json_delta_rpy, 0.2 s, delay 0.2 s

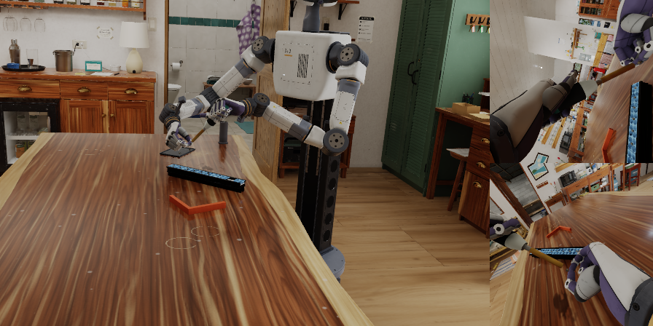R 571 -149 89, -22 82 -52, 97 26 0, 0, tips 18 40 106, 19 53 107, 7 44 67, -10 42 59, -22 41 54. L 586 -17 205, 82 22 -53, -54 63 -56, 0, tips 66 -96 78, 21 -32 80, 6 -26 64, -12 -25 55, -27 -27 49. Base. Camera 1831 1252 574, -72 -64 -28, -67 74 5

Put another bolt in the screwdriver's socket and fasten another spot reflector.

{"right": {"position": {"x": 0.4, "y": 0.1, "z": 1.0}}, "left": {"position": {"x": 0.5, "y": -3.3, "z": -3.9}}}
